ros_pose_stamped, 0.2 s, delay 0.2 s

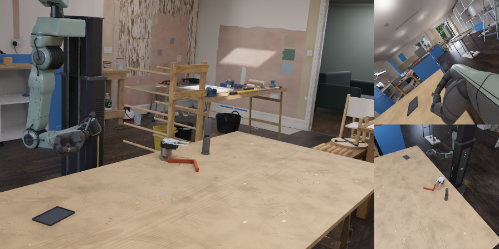R 223 371 115, 48 83 -28, 87 -50 0, 0, tips 22 47 128, 25 64 131, 9 54 76, -14 52 67. Base. Camera 1149 1716 615, -76 -61 -22, -64 77 7
pose: {position: {x: 0.2226, y: 0.3709, z: 0.1145}, orientation: {x: -0.693, y: -0.402, z: -0.519, w: 0.299}}
gripper: {position: 0.0000}
thumb: {thumb_x: 0.0221, thumb_y: 0.0469, thumb_z: 0.1283}
index: {index_x: 0.0250, index_y: 0.0638, index_z: 0.1308}
middle: {middle_x: 0.0085, middle_y: 0.0536, middle_z: 0.0757}
ring: {ring_x: -0.0142, ring_y: 0.0519, ring_z: 0.0674}
base: {forward: 0.0000, left: 0.0000, turn_left: 0.000}

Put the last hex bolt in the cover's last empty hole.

pose: {position: {x: 0.2220, y: 0.3710, z: 0.1147}, orientation: {x: -0.692, y: -0.402, z: -0.520, w: 0.299}}
gripper: {position: 0.0004}
thumb: {thumb_x: 0.0226, thumb_y: 0.0526, thumb_z: 0.1254}
index: {index_x: 0.0259, index_y: 0.0582, index_z: 0.1277}
middle: {middle_x: 0.0085, middle_y: 0.0534, middle_z: 0.0759}
ring: {ring_x: -0.0137, ring_y: 0.0518, ring_z: 0.0677}
base: {forward: -0.1027, left: -0.0001, turn_left: 0.001}
